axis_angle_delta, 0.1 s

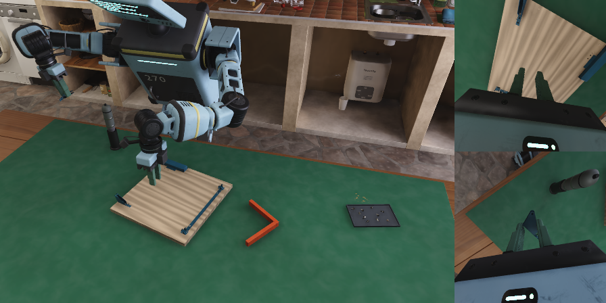R 378 -309 237, -9 19 -98, 32 94 15, 26. L 625 177 116, 5 -2 -100, -100 4 -5, 23. Base. Camera 1396 659 889, -76 -23 -60, -28 96 -1

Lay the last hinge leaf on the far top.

right position: 2.1 4.7 0.1; rotation: 0.83 0.19 0.53 9.4; gripper: 0.1
left position: -1.8 -1.7 0.6; rotation: -0.18 -0.21 0.96 13.0
base: 0.0 0.0 0.0
